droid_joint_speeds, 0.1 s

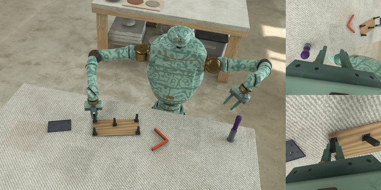R joints 83 76 -87 96 111 -87 28, 469 -456 64, 4 5 -100, -31 95 3, 15. L joints 39 100 -12 119 -84 96 -20, 388 357 306, 15 -44 -89, -33 -87 37, 42. Torso joints 257. Base. Camera 1770 53 1441, -75 -12 -65, -21 98 7

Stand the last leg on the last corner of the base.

[-0.08, 0.07, -0.02, 0.09, -0.11, 0.11, -0.02, 1.00, 0.00, 0.00, 0.00, 0.00, 0.00, 0.00, 0.00, 0.62, 0.000, 0.000, 0.000, 0.00]
